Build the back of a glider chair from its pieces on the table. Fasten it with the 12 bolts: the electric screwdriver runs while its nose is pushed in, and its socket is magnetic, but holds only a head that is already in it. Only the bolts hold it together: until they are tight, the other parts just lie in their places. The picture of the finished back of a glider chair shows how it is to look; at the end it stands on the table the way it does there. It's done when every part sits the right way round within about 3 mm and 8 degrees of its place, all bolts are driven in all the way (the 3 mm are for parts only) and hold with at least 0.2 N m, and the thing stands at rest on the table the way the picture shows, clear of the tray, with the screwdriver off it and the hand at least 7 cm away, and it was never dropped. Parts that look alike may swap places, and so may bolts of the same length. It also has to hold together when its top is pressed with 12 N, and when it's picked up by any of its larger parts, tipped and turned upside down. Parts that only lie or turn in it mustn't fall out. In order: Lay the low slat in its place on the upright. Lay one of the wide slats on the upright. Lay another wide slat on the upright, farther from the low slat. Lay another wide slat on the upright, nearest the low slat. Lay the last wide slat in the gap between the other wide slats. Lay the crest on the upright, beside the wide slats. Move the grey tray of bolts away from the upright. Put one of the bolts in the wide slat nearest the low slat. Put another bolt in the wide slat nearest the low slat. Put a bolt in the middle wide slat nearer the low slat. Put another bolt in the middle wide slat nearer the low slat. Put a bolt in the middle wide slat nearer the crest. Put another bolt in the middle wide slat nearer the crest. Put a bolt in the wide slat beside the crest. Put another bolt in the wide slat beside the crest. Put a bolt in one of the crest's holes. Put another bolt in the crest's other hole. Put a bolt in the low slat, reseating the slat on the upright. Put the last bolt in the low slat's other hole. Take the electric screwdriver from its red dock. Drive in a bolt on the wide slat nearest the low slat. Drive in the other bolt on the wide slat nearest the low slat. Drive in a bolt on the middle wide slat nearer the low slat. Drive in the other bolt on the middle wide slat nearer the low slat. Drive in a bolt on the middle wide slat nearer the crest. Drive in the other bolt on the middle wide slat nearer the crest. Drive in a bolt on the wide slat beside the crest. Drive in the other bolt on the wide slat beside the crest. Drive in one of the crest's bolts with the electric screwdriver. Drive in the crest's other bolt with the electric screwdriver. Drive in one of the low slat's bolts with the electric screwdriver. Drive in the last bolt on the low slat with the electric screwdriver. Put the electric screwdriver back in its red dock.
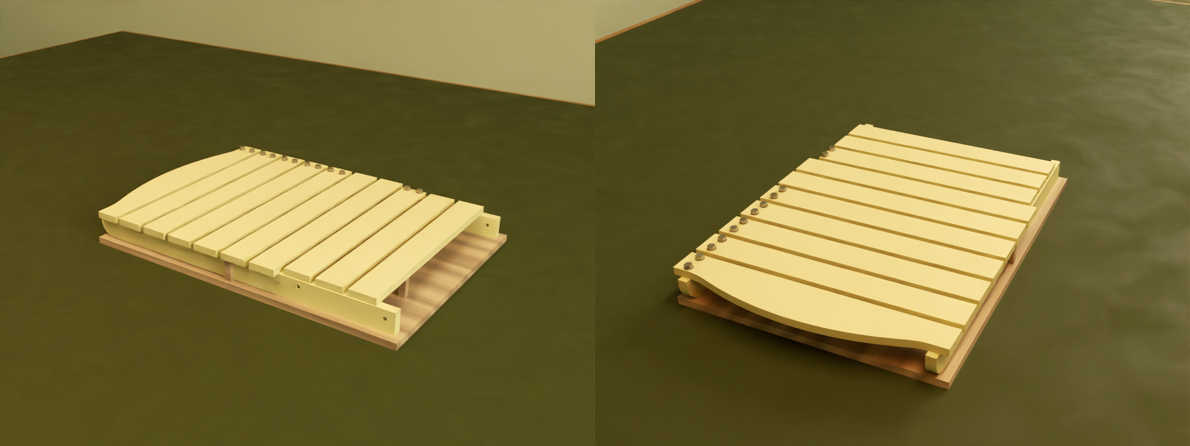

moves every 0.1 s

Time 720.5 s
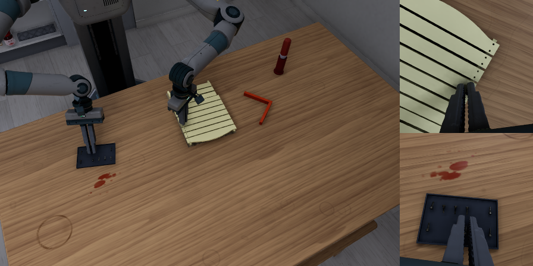C555 R402777416505587451400500490008e329677426 L490772451500600500447500415006e534702524

hold
hold
L501499501
L501500502
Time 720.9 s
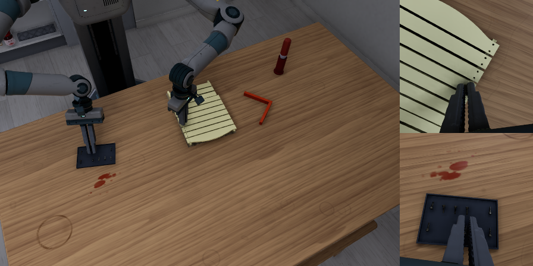C555 R402777416505587451400500490008e329677426 L490773450500600500447500415006e533702524

L500500502
hold
L499500502
L499500501
L500501501
